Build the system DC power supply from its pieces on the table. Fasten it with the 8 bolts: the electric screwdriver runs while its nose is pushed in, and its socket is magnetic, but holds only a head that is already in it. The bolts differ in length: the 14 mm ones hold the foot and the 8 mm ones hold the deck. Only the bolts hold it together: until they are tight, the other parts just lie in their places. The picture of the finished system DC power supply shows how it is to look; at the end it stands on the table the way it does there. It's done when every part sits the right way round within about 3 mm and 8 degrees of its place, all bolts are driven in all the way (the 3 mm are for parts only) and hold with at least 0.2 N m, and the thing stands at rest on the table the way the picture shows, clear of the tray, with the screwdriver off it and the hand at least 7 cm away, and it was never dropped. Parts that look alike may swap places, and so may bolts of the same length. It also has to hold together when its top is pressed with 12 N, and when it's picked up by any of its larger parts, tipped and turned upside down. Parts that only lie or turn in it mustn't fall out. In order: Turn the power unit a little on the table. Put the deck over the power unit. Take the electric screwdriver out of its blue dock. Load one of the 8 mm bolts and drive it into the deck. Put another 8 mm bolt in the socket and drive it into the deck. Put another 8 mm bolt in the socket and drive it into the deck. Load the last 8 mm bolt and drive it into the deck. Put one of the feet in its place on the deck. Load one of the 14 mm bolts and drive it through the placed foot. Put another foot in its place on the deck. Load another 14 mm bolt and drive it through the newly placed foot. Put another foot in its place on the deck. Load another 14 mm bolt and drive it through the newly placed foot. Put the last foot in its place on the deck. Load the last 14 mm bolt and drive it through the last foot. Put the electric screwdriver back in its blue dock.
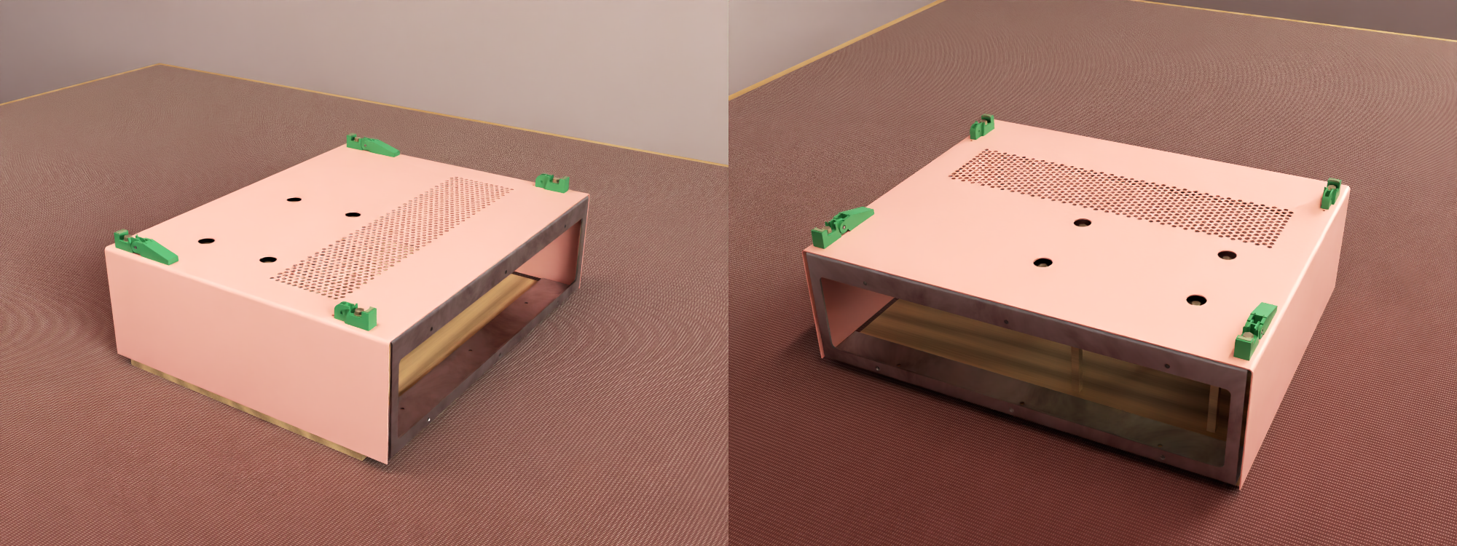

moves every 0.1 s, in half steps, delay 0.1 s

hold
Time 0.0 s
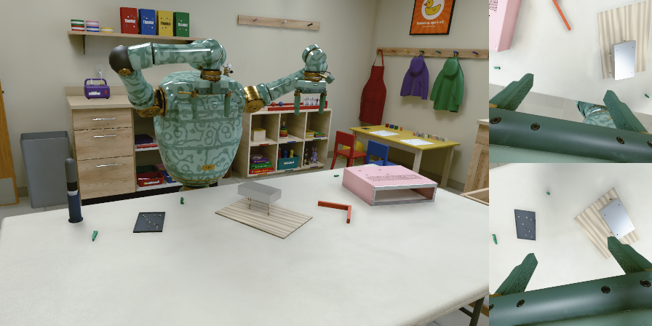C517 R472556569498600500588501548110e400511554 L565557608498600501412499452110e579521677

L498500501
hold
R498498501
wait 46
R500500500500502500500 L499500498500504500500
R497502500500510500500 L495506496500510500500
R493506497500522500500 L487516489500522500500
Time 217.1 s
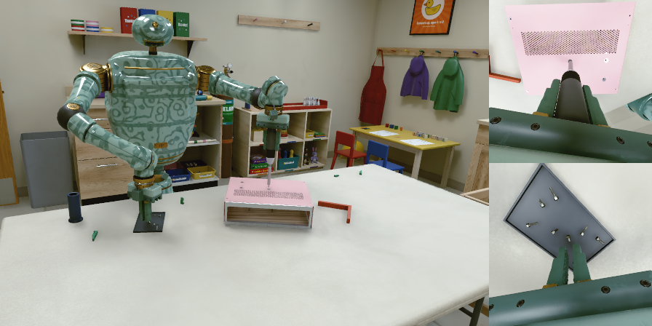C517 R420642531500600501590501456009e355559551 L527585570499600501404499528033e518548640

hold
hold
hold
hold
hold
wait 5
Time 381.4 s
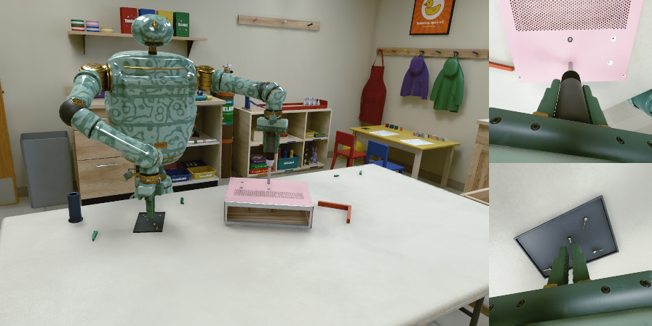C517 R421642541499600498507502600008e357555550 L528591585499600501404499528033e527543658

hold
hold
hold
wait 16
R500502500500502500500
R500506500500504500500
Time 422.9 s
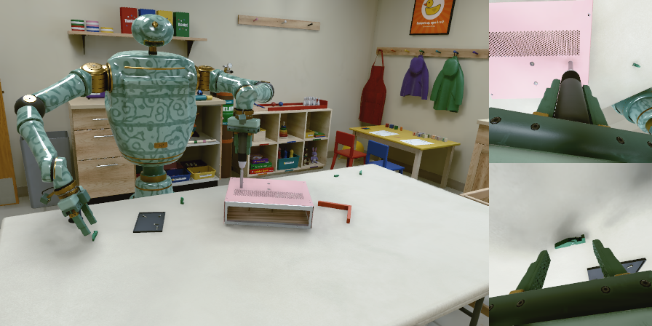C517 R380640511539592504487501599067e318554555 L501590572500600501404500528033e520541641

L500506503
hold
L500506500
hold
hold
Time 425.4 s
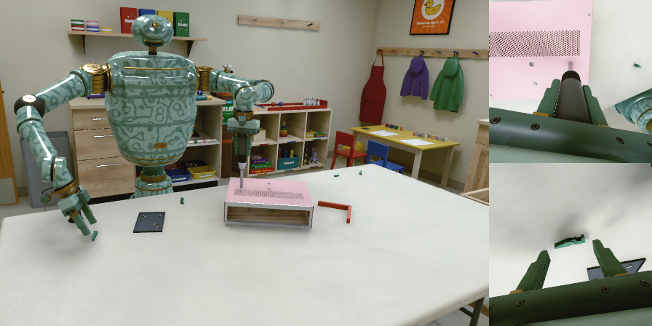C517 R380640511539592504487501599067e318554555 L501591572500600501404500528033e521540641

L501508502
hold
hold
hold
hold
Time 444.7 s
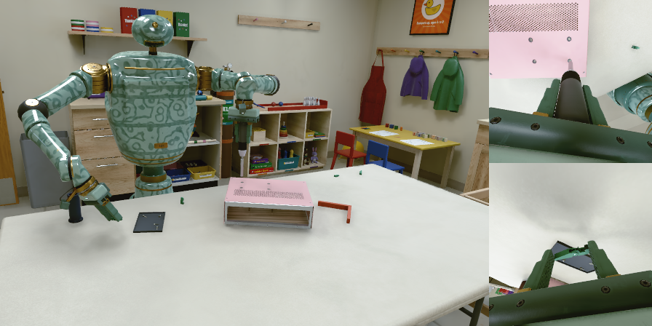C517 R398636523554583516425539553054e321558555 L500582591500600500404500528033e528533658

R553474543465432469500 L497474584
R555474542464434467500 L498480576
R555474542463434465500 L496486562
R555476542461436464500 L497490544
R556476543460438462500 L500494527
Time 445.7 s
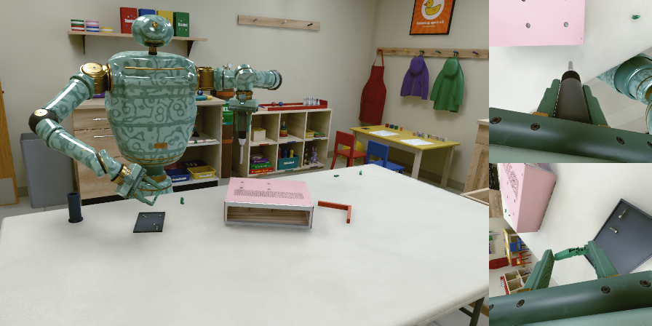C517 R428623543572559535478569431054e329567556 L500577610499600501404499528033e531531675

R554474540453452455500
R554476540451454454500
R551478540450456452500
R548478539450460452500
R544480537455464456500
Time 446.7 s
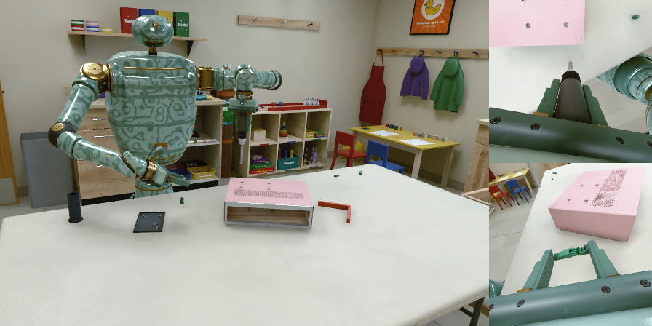C517 R449615558579539547551500414054e340578561 L500577610499600501404499528033e531531675

hold
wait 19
B501502500
B503510500
L501498502498500501500 B507523500
R505500504 B512537500
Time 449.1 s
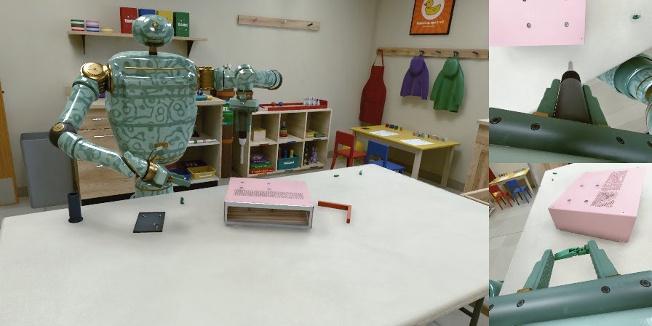C517 R451615558579539547551500414054e345578562 L502577611500600501404499528033e536531676

B515548501
L506500501 B516554501
B517555500
B516551500
B514544500
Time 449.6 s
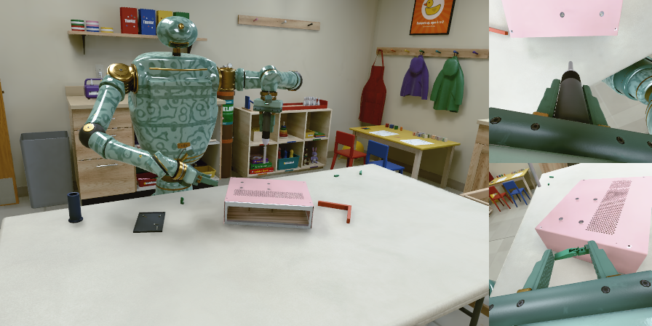C517 R479615564579539547551500414054e373578567 L530578616499600501404499528033e564531682

B510532500
B506518500
hold
hold
hold
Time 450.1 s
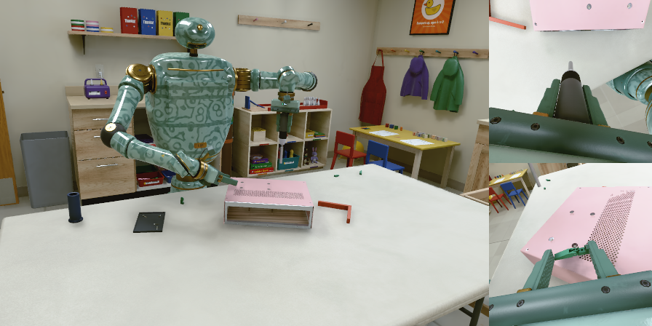C517 R491615566579539547551500414054e382578568 L542578618499600501404499528033e573531684

hold
hold
hold
hold
hold
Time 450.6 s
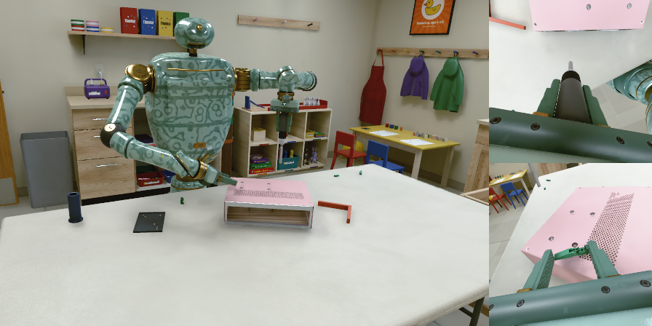C517 R491615566579539547551500414054e382578568 L542578618499600501404499528033e573531684

hold
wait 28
R498500501
R500508500
R500516500
R500522503
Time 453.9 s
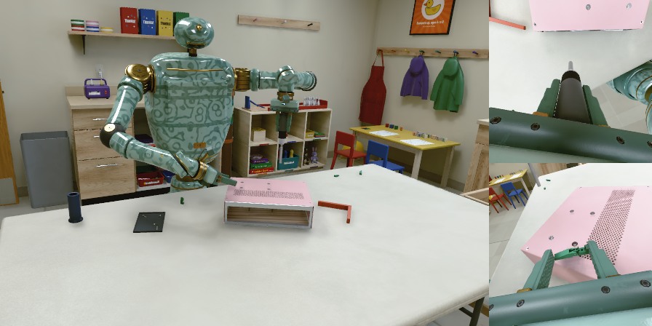C517 R491617566579539547551500414054e383579569 L542578618499600501404499528033e573531684

R498522501
R498518501
R500510500
hold
R500500500
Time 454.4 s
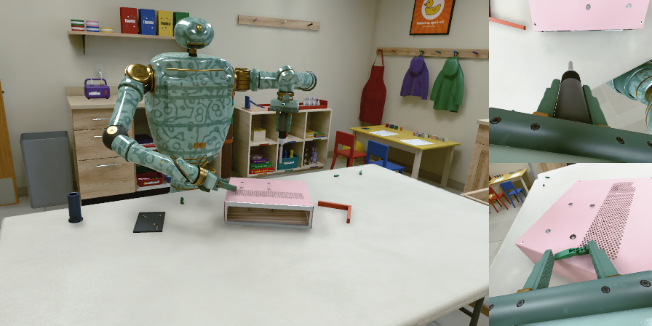C517 R491621566579539547551500414054e384580570 L542578618499600501404499528033e573531684

hold
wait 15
R500498500500500500514
R500498500500500500510
hold
hold
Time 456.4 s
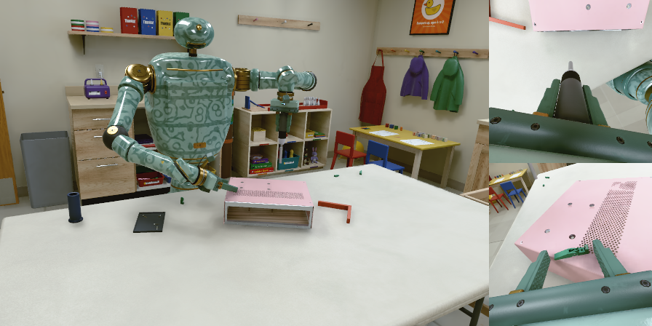C517 R491621565579539547551501414064e384580570 L542578618499600501404499528033e573531684

hold
R498498501498500501500
R498498501496500505500
R500498503489500515500
R501498502483500527500
R503498500478500538500
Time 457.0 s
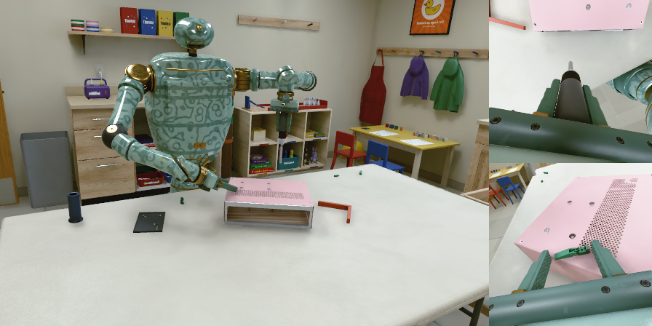C517 R491621566576547545551500414064e384576567 L542578618499600501404499528033e573531684

R501500502474500546500
R501500502472500550500
R500502500470500551500
R499504498470500551500
R497504500469500550500
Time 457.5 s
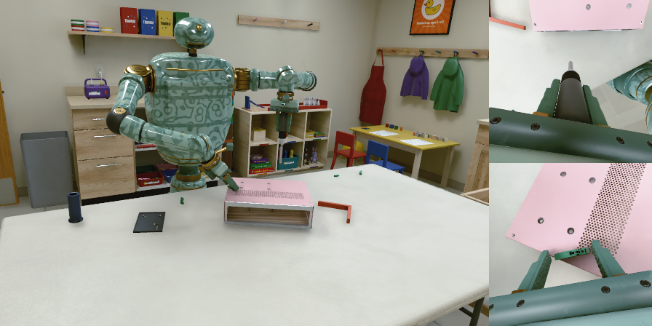C517 R492621566548583529551501414064e398557558 L542578618499600501404499528033e573531684

R497502500469500550500
R498502501470500551500
R497504502476500545500
R497504502480500534500
R498504501488500521500
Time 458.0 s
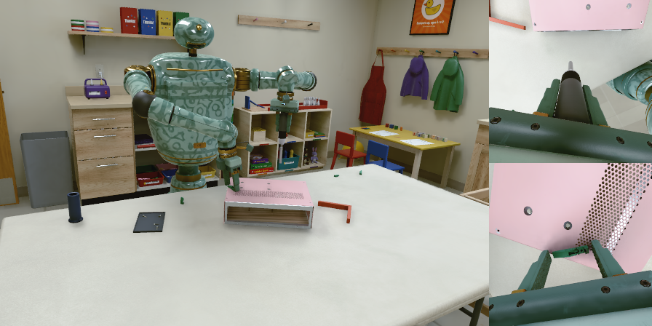C517 R492623566508599506550501414064e420545561 L542578618499600501404499528033e573531684

R500504503494500512500
R500504503
hold
R498504501
hold
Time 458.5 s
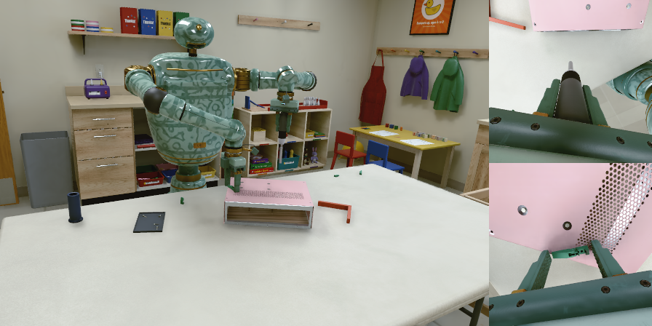C517 R492623566500600502550501414064e424544563 L542578618499600501404499528033e573531684

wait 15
R498502501499500498491
hold
hold
hold
R498502501500500500490
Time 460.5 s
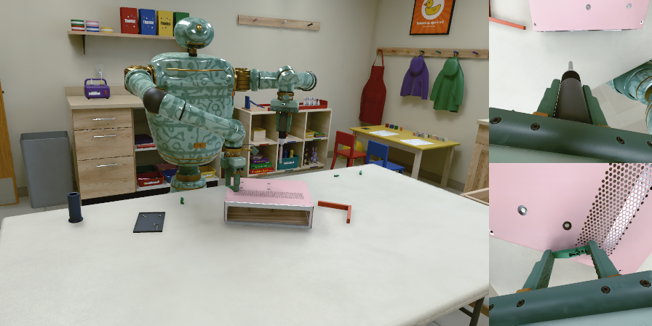C517 R492623566501600501550501414055e424544563 L542578618499600501404499528033e573531684

R498502501500500500490
R498502501500500500490
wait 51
R500498500
R500492500500498500500
R497482502502490499500
R493476507502480499500
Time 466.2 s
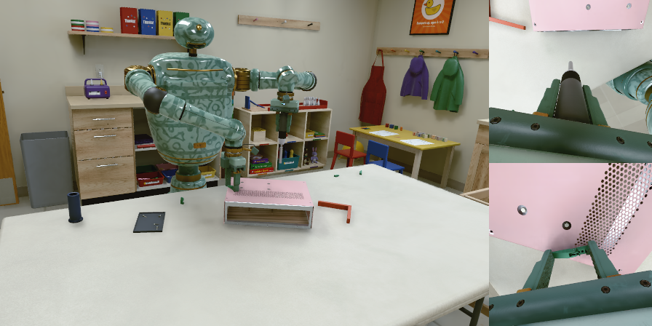C517 R492622566500600501551501414054e423542562 L542578618499600501404499528033e573531684

R487478509500466500500
R482484513500450500500
R479490515500438500500
R476492515500430500500
R476494515500426500500
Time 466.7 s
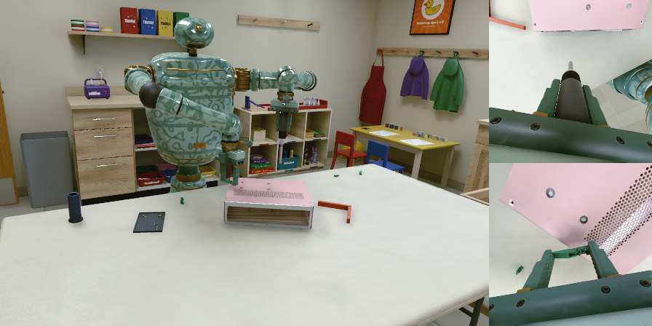C517 R488618569500600501582500443054e420537560 L542578618499600501404499528033e573531684

R477494516501426502500
R477496516501426502500
R479496515500426500500
R479496515500428500500
R481494514500428500500
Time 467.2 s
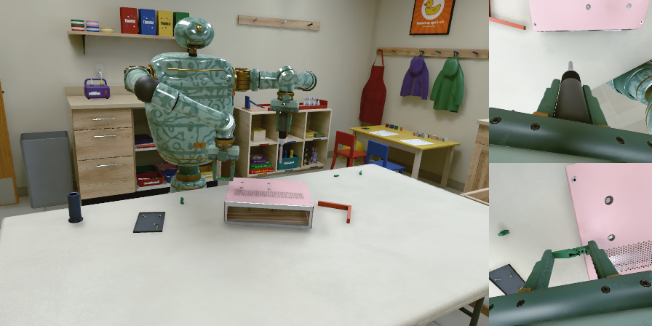C517 R483617574500600501600500509054e417532559 L542578618499600501404499528033e573531684

R481492514500426500500
R479494512500426500500
R478494514500426500500
R476496518500426500500
R477496519500428500500
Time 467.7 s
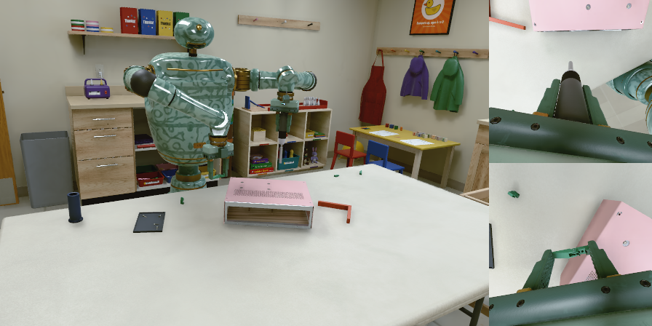C517 R477615578500600500572500570054e414527558 L542578618499600501404499528033e573531684

R477500516498432501500
R482502513498444501500
R487506512501456502500
R493508507501474502500
R496508505500488500500
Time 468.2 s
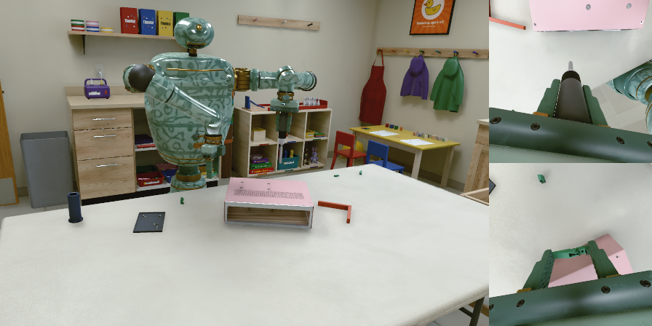C517 R472616582499600499528501596054e414525558 L542578618499600501404499528033e573531684

R498506501
hold
hold
R498498501
hold
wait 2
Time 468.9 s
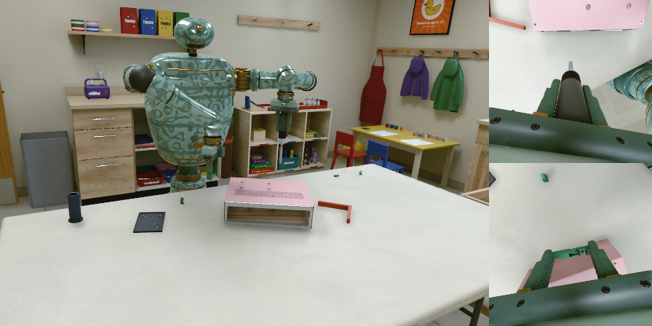C517 R472617582499600499525501597054e414525558 L542578618499600501404499528033e573531684

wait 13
B500500501
B500500511
B500500528
B500500545
B500500554
B500500555
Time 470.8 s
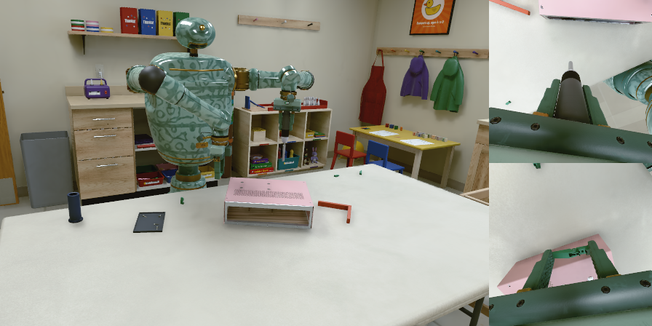C517 R482617587499600499514501599054e427525556 L548578631499600500401499516033e571531700

B500500547
B500500531
hold
hold
hold
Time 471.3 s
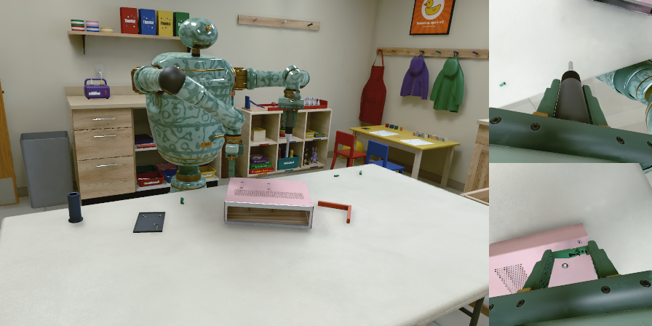C517 R490617592499600499504501600054e439525556 L551578642499600500400499507033e568531713

hold
hold
hold
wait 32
R500506500
R499516498
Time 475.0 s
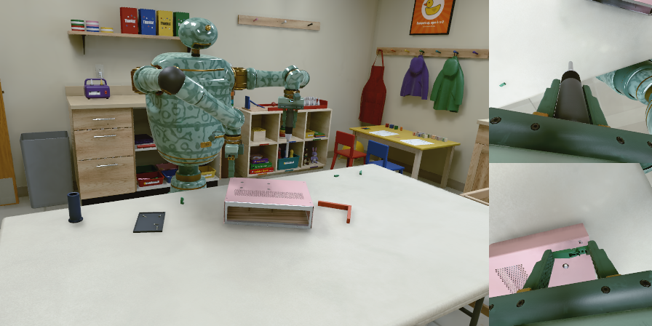C517 R490617592499600499504501600054e439526556 L551578642499600500400499507033e568531713

R499522498498502501500
R499524498
R500520500
R500514503
hold
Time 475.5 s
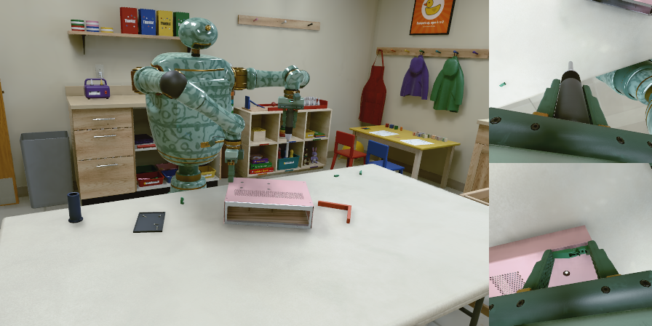C517 R490623592499600499505502600054e440529557 L551578642499600500400499507033e568531713

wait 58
R498502501
R498500501
R498498501
hold
R498498501500500500514
R498498501500500500509
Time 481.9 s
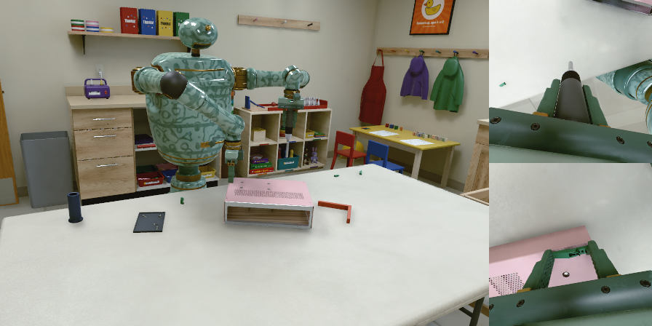C517 R490623592499600498505502600054e440529557 L551578642499600500400499507033e568531713

hold
hold
R500498500
R499494498
R499486498
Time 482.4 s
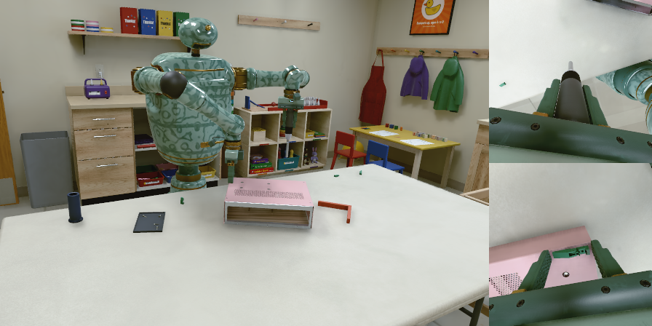C517 R490623592499600498505502600063e440529557 L551578642499600500400499507033e568531713

R497480500500502500500
R496478498500510500500
R493480493500522500500
R485482486500538500500
R479486481500554500500
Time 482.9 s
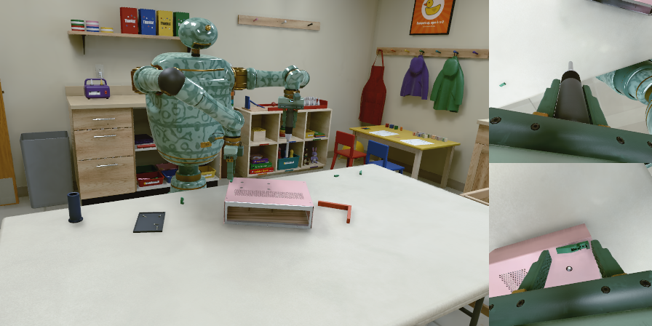C517 R489618591499600499517502599063e437526555 L551578642499600500400499507033e568531713

R475488479500566500500
R474492477500572500500
R472494476500574500500
R472498476500574500500
R471498477500574500500
